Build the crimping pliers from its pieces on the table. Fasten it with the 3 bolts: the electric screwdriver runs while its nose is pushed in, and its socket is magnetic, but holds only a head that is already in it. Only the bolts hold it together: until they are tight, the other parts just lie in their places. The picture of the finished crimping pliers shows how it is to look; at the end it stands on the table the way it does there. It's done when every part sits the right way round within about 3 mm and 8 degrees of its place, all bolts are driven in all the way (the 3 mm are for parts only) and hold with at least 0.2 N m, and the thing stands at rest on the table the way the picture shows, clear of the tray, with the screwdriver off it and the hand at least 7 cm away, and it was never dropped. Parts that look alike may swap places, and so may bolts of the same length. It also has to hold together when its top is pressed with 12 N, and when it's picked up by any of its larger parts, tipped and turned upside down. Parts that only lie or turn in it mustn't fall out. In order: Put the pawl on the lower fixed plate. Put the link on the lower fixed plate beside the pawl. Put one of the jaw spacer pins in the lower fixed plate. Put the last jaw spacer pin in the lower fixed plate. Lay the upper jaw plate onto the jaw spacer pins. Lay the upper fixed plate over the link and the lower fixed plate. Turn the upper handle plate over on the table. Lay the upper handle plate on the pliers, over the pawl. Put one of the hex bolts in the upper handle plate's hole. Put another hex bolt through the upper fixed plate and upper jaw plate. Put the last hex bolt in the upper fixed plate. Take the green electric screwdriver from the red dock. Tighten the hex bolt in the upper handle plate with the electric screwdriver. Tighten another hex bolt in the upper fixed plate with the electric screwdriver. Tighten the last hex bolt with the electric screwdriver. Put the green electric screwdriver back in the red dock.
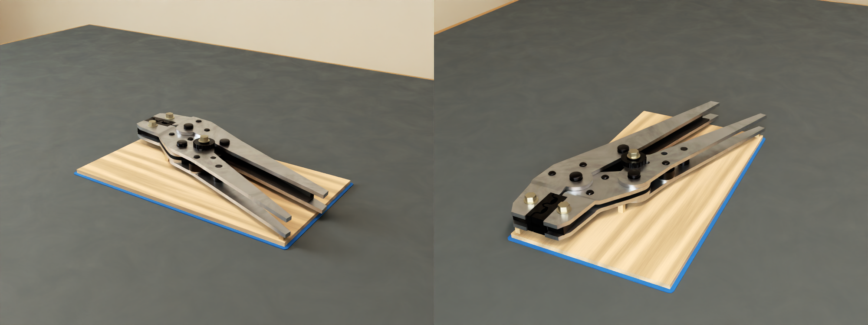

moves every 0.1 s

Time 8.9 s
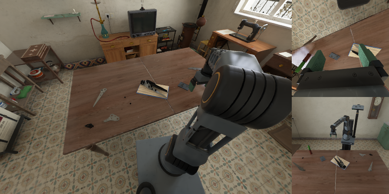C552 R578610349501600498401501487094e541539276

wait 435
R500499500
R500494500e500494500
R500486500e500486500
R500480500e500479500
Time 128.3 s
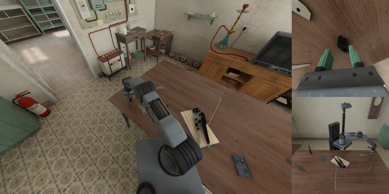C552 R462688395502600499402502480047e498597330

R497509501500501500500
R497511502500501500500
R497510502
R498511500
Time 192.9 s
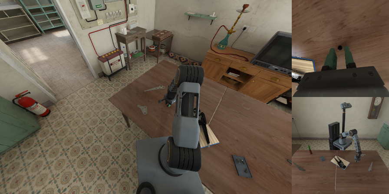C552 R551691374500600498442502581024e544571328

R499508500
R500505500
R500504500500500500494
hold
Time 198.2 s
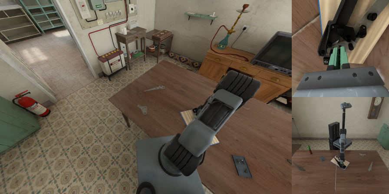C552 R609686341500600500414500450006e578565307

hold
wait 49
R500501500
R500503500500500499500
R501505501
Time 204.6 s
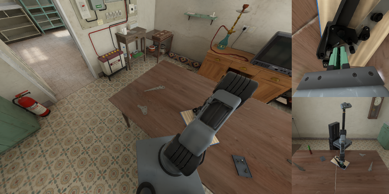C552 R610689342501600500414501450006e579568309

R500500500 B500500500
hold
hold
hold
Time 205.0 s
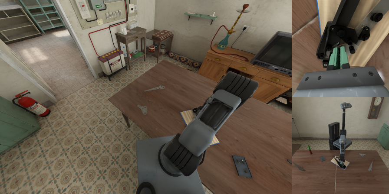C552 R609689341501600500414501450006e579568309

hold
hold
R500501501
hold
R500502500
hold
hold
R500502501
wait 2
R501501501
R501501500
R500502500
hold
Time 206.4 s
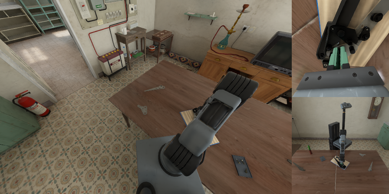C552 R609689341501600500414501450006e579568309

R500502499
R499501500
R498502500
R500501501
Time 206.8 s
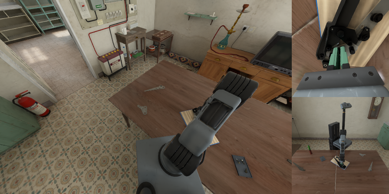C552 R609689341501600500414501450006e579568309

hold
R501502500
hold
R500502501
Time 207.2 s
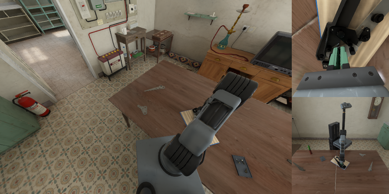C552 R609690341501600500414501450006e579568309

R500502501
R500502500
R500502500
R500502500
R500503500
hold
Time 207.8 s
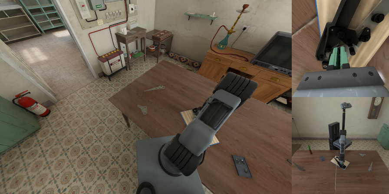C552 R609690341501600500414501450006e579568309

hold
hold
R500502500
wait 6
R500502501
R501502500
R501501499
R500502499
hold
hold
R499502499
R498502499
R498502500
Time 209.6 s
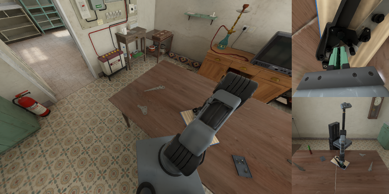C552 R609690341501600500414501450006e579568309

R498502501
hold
R498502502
hold
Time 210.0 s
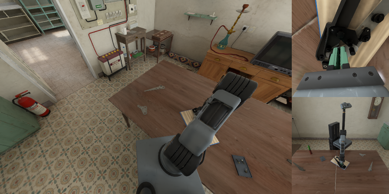C552 R609690341502600500414501450006e579568309

R500502502
hold
R501502502
R502502502
R502502501
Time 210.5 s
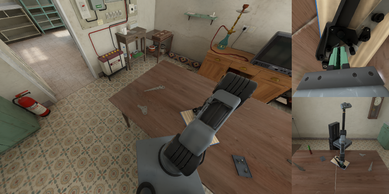C552 R610690341501600499414500450006e579569309

R503501500
R502501499
R501502499
R500502499
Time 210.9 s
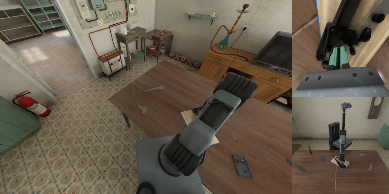C552 R610690341501600500414501450006e580568309

R499501499
hold
R499502499
hold
R499502498
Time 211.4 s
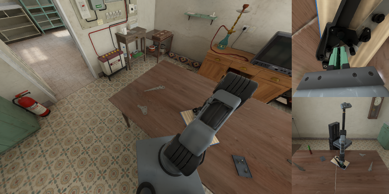C552 R609690341501600500414501450006e579568309

R498502497
hold
R497502497
R496502496
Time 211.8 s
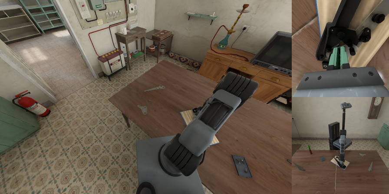C552 R609690341502600501414502450006e579568309

R495503496
R500500500500500500500
hold
hold
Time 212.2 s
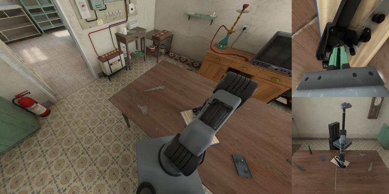C552 R609690341502600501414503450006e579568309

hold
hold
R500500500500500500505
hold
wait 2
